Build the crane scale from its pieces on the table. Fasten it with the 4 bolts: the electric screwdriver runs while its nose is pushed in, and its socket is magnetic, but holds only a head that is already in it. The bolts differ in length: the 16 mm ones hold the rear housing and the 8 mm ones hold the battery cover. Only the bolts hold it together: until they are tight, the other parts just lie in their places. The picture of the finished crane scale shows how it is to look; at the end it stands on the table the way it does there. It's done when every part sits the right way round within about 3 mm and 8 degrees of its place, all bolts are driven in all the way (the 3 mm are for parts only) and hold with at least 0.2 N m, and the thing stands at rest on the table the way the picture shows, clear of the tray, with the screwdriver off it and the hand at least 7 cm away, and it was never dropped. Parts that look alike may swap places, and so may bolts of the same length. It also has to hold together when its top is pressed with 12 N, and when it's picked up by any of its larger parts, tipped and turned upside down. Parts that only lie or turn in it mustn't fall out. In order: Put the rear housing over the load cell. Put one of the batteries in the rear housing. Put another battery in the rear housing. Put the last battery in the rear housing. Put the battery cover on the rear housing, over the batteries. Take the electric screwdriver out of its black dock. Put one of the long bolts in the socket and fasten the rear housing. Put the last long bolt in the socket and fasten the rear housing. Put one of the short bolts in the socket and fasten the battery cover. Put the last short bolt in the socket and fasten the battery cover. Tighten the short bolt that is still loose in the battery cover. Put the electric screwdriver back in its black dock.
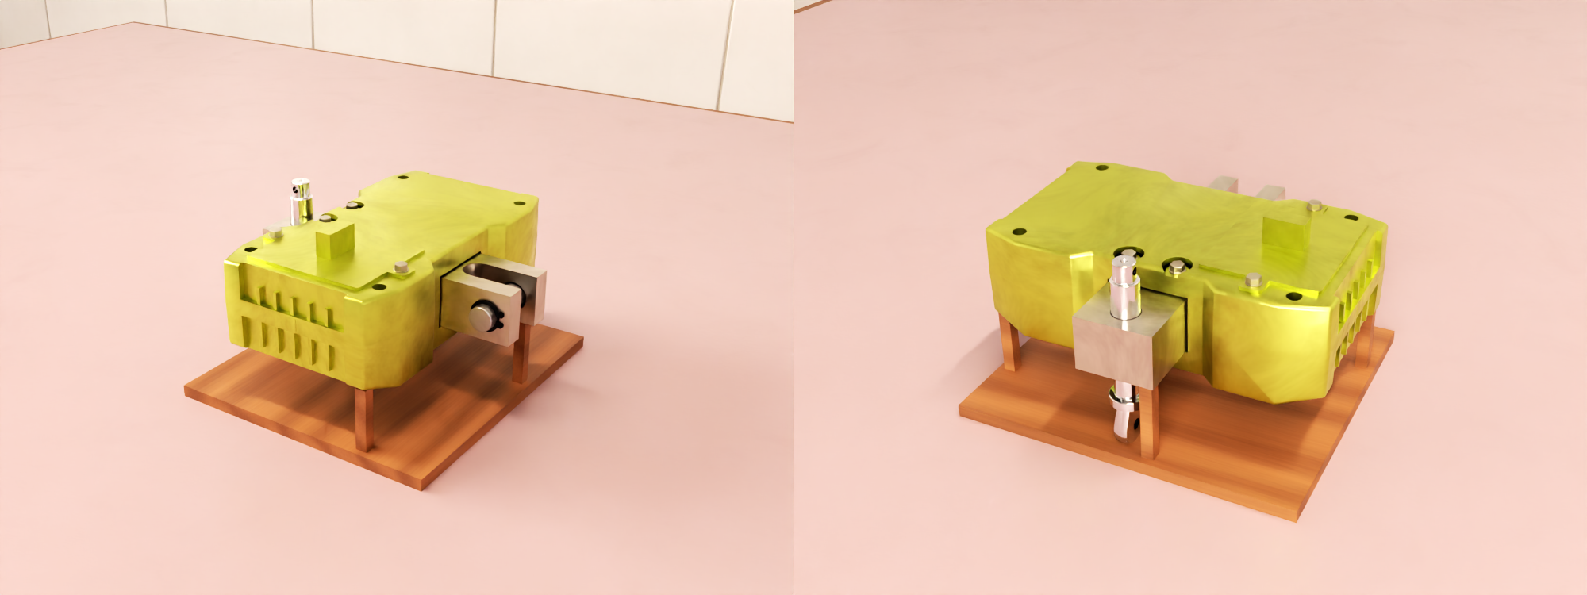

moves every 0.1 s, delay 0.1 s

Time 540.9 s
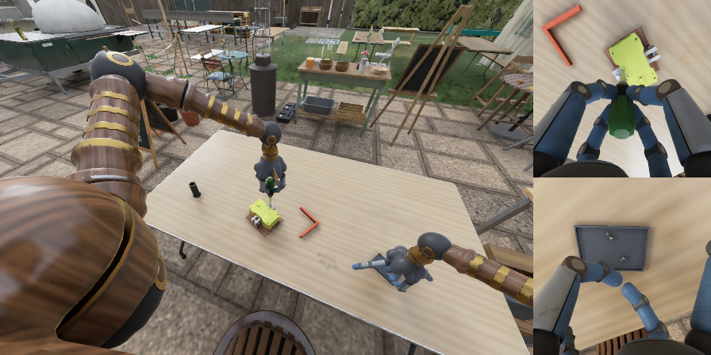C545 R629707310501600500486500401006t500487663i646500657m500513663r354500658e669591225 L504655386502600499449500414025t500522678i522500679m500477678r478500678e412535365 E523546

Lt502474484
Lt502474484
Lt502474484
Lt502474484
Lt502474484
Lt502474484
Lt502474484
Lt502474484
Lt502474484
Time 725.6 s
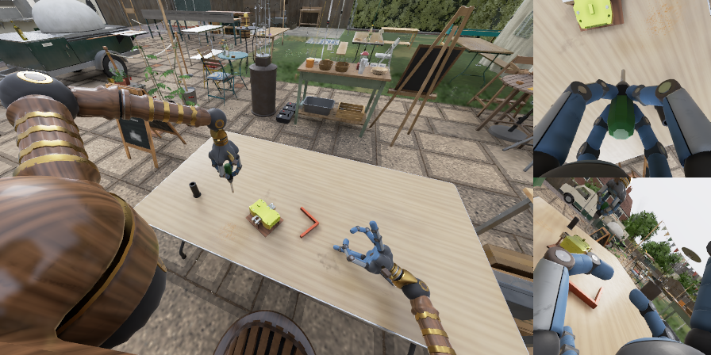C545 R584675339427480565567500574040t500470663i646500657m500530663r354500657e611663194 L450653409502600501487501401025t500522678i522500679m500477678r478500678e378539347 E523546

L452496513500487500500t502474483e485500485
L451496513500487500500t502474483
L450496512501487500500t502474483e486502486
L449496512501487501500t502474483
L450496512500487501500t502474483e489503489
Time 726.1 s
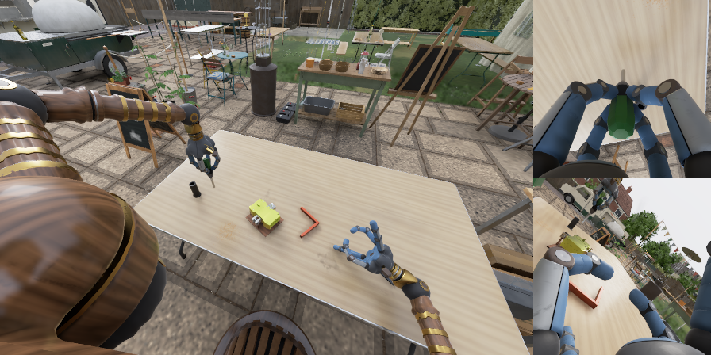C545 R584675339427480565567500574040t500470663i646500657m500530663r354500657e612663194 L423651417502600502512501401025t500522678i522500679m500477678r478500678e368539337 E523546

L452496512500488500500t502474483
L454495511501488500500t502474483e492504492
L457495510501488500500t502474483
L464495508501490501500t502474483e497503497
L473496506500493501500t502474483
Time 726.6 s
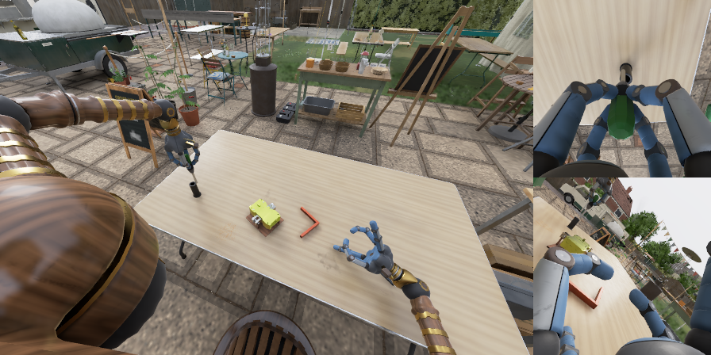C545 R584675339427480565567500574040t500470663i646500657m500530663r354500657e612663194 L397650423502600502534501406025t500522678i522500679m500477678r478500678e362542331 E523546

L485497503t502474483
Lt502474483
Lt502474483
Lt502474483
L501497499501499500500t502474483
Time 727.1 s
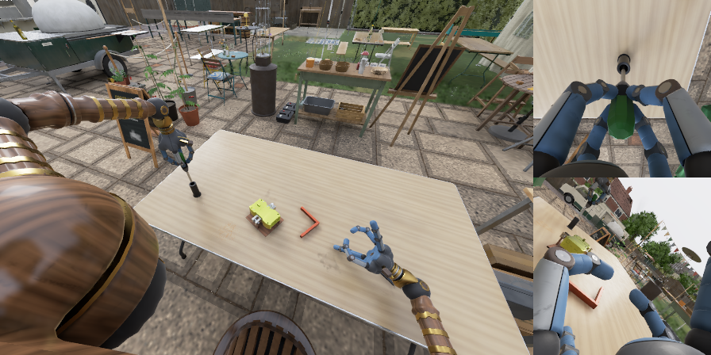C545 R585675339427480565567500574040t500470663i646500657m500530663r354500657e612663194 L392650425501600502538501408025t500522678i522500679m500477678r478500678e362542330 E523546

Lt502474483
L500497498500500500500t502474483
Lt502474483
Lt502474483
Lt502474483
Lt502474483r537498475
Lt502474483
Lt502474483
Lt502474483
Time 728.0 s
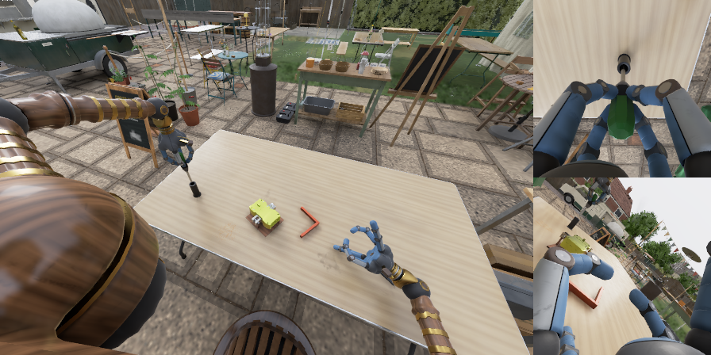C545 R584675339427480565567500574040t500470663i646500657m500530663r354500657e612663194 L392650425502600502539501408025t500522678i522500679m500477678r478500678e362542330 E523546

Lt502474483
Lt502474483
Lt502474483
Lt502474483
Lt502474483
L501500499t502474483
L501506498t502474483
L502513497t502474483e501507505
L502520497t502474483
L501525499t502474483
L500529499t502474483e503519507
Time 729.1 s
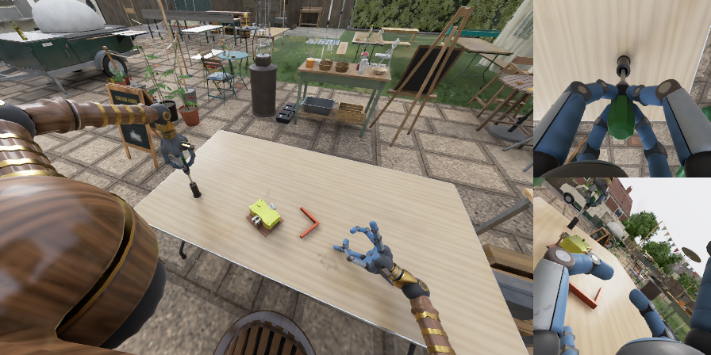C545 R584676339427480566567500574040t500470663i646500657m500530663r354500657e611663194 L392659425502600502539501408025t500522678i522500679m500477678r478500678e361549332 E523546

Re503501501 L500527500t502474483
L501521499t502474483r537499474
L500514498t502474483
L500511498t502474483
L500509499t502474483
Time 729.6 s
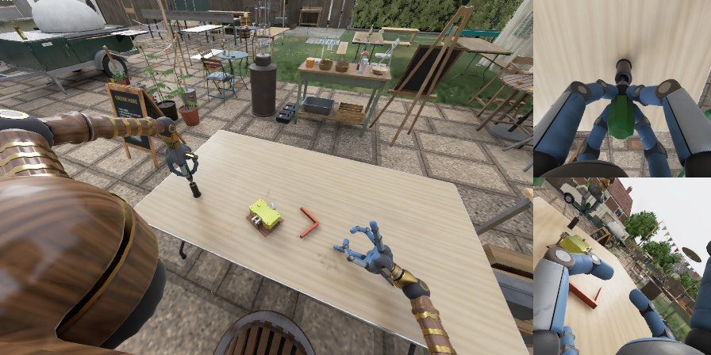C545 R584675339427480565567500574040t500470663i646500657m500530663r354500657e612663194 L392671425502600502539501408025t500522678i522500679m500477678r478500678e362554333 E523546

L500508499t502474483
L500507498t502474483
L501505498t502474483
L501503498501500500500t502474483
L500502498t502474483
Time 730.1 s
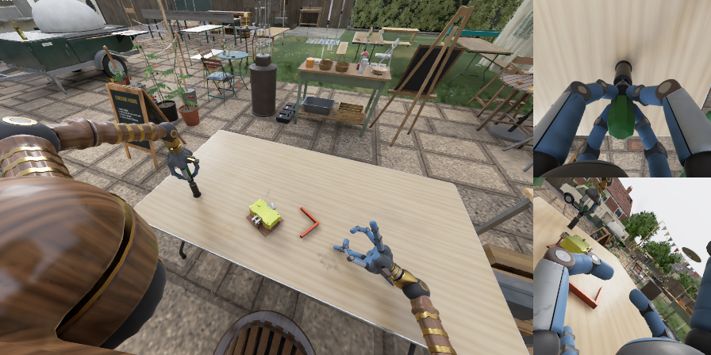C545 R584675339427480565567500574040t500470663i646500657m500530663r354500657e612663194 L392676425502600502539501408025t500522678i522500679m500477678r478500678e362558334 E523546

L500501498t502474483
L501501499t502474483
L501501499t502474483
Lt502474483
Lt502474483
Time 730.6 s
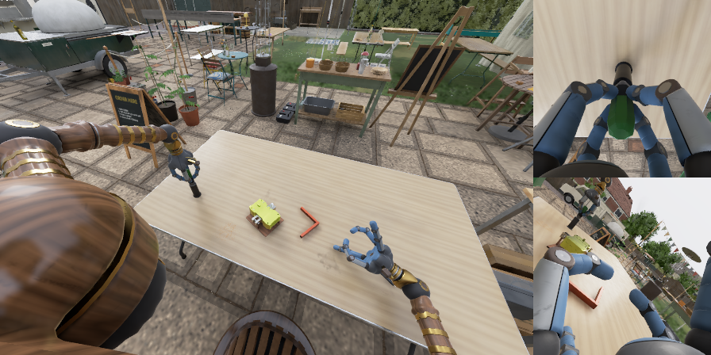C545 R584675339427480565567500574040t500470663i646500657m500530663r354500657e612663194 L392678425502600503539502408025t500522678i522500679m500477678r478500678e362560334 E523546

Lt502474483
Lt502474483
Lt502474483
Lt502474483
Lt502474483
L500499498t501485492i477500487m500523487r522499488
Lt500499499i497500499m500503499r502500499
Lt500501500i501500500m500499500r499500500
Lt500501500i501500500m500499500r499500500
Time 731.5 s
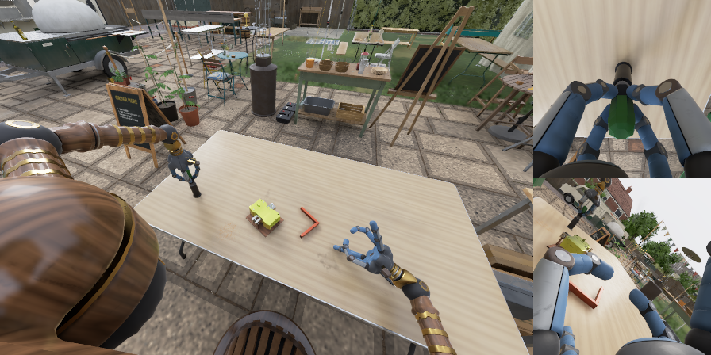C545 R584675339427480565567500574040t500470663i646500657m500530663r354500657e612663194 L392678425502600503539502408028t500523678i523500679m500476679r476500679e362560334 E523546

Lt500501499i501500499m500499499r499500499
Lt500502499i502500499m500498499r498500499
L501499499t500509500i510500500m500492500r491500500
Lt500509501i511500500m500491500r491500500
Lt500506501i508500500m500493500
Li503500500m500497500r497500500
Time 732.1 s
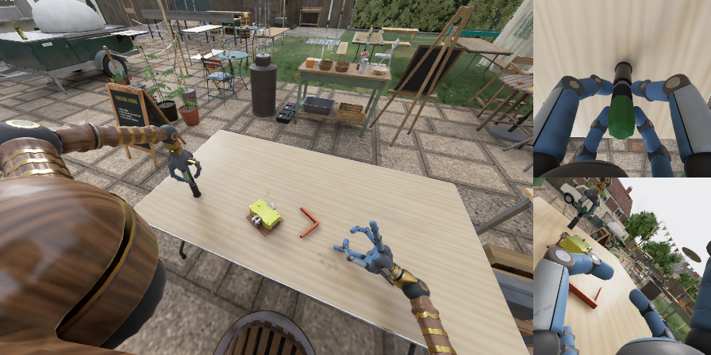C545 R584675339427480565567500574040t500470663i646500657m500530663r354500657e612663194 L392678425502600503539502408046t500533678i533500679m500468678r468500678e362560334 E523546

L500494499t500505500i504500500m500495500r495500500e503495503
L500484499t500510500i509500500m500490500r490500500
L501473498t500510500i510500500m500490500r490500500
L500467497
L499465498e500480497
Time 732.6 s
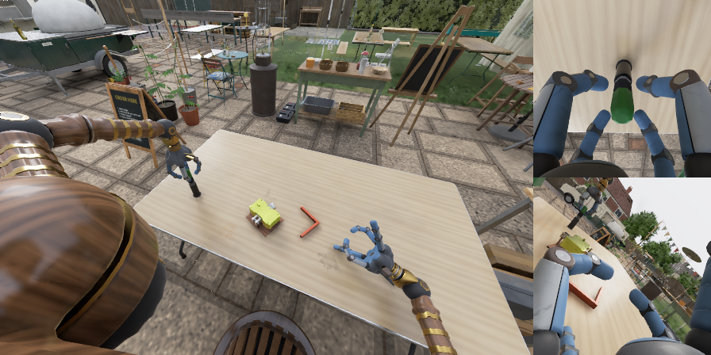C545 R584674339427480565567500574040t500470663i646500657m500530663r354500657e612663194 L392670425502600503538502408066t500543679i543500679m500458678r458500678e362554333 E523546

L500465498
L502467499
L501474499
L500481500
L500492498
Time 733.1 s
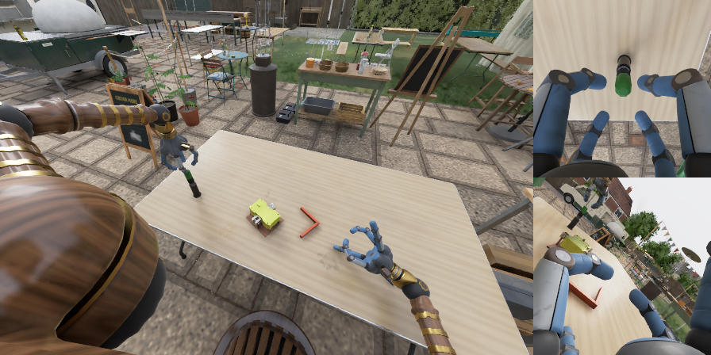C545 R584675340427480565567500574040t500470663i646500657m500530663r354500657e612663194 L392654425501600503538502408069t500544679i545500679m500456678r456500678e361545330 E523546

hold
hold
hold
L501498499
hold
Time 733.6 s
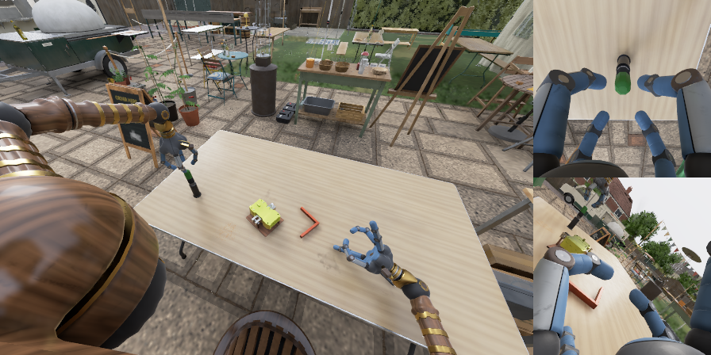C545 R584675339427480565567500574040t500470663i646500657m500530663r354500657e612663194 L392654424502600503539502408069t500544679i545500679m500456678r456500678e361545330 E523546

hold
hold
hold
hold
hold
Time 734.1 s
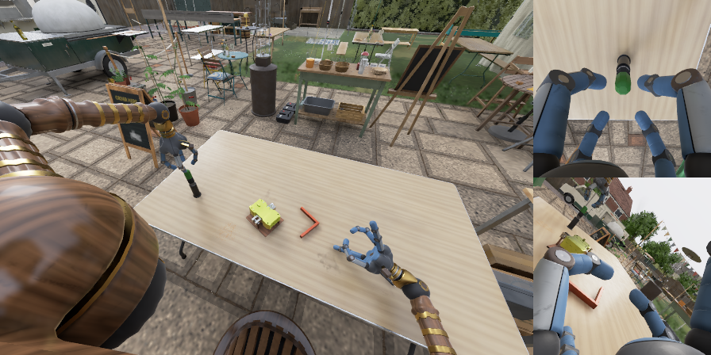C545 R584675339427480565567500574040t500470663i646500657m500530663r354500657e612663194 L392654425502600503539502408069t500544679i545500679m500456678r456500678e361545330 E523546

done
